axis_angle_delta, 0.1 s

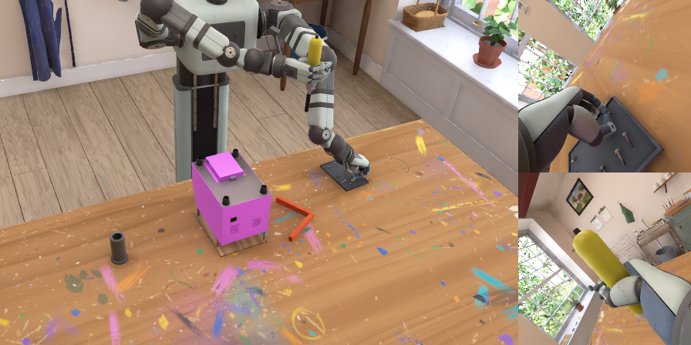R 555 147 480, 2 100 4, 100 -2 0, 0, tips 11 45 98, 18 41 105, 3 37 103, -11 37 101. L 518 356 0, -1 10 -99, 8 -99 -10, 0, tips 15 -34 89, 16 -45 90, 5 -38 53, -9 -36 47. Base. Camera 1753 -579 1218, -71 32 -63, 37 93 7

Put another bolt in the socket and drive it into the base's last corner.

right position: -0.1 0.3 0.2; rotation: -0.87 -0.49 0.08 0.4; gripper: 0.0; thumb: 0.8 1.8 -1.0; index: -0.2 -1.9 -1.0; middle: 0.2 -0.5 -0.3; ring: 0.0 -0.1 0.0
left position: 0.0 0.0 -0.1; rotation: -0.60 0.80 0.04 0.1; thumb: 0.1 -0.4 -0.1; index: 0.0 0.5 -0.2; middle: 0.0 0.1 0.1; ring: 0.0 0.1 0.0
base: 0.0 0.0 0.0
